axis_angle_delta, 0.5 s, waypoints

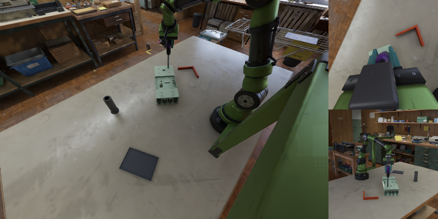R 507 -65 225, 32 -38 -87, -77 -64 0, 31. Camera 31 449 536, 41 -41 -81, -71 -71 0

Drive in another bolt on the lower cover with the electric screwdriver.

position: -0.1 -0.1 -0.6; rotation: -0.88 0.01 -0.48 0.4; gripper: 0.0
